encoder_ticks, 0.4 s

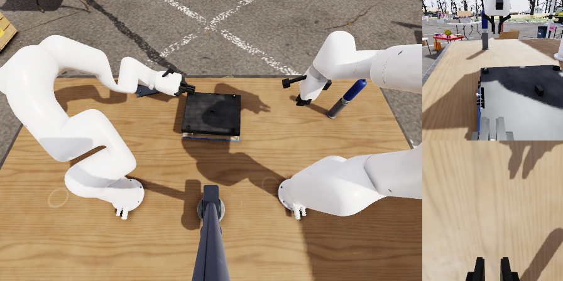R joints 28 -18 -34 146 -13 49 -80, 418 -376 150, 1 0 -100, 99 -13 1, 15. L joints -35 47 40 113 56 65 -142, 521 99 100, -17 -97 -18, -98 18 0, 6. Head 0 63. Camera -97 0 788, 45 0 -89, 0 -100 0
2362,1844,1656,3709,1898,2610,1140,15,1651,2582,2505,3332,2682,2793,432,6,2047,2765

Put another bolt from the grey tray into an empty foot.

2362,1844,1656,3709,1898,2610,1140,15,1653,2586,2504,3330,2681,2792,430,0,2046,2765
